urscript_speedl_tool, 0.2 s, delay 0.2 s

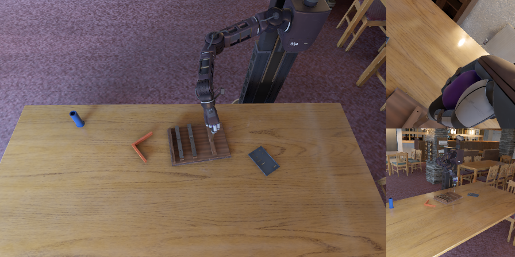R 121 958 606, 13 99 2, 22 -1 -98, 22, tips 13 21 105, 19 55 105, 5 57 105, -9 36 47, -18 35 42. Base. Camera 1180, 1 85 52, 100 -2 0

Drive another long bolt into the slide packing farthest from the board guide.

speedl(in_tool([0.153, 0.147, 0.030, 0.09, 0.00, -0.57]), a=5)
rq_move(232)
set_thumb([0.000, 0.000, 0.000])
set_index([0.000, 0.000, 0.000])
set_middle([0.000, 0.000, 0.000])
set_ring([0.000, 0.000, 0.000])
set_little([0.000, 0.000, 0.000])
set_base([0.000, 0.000, 0.00])
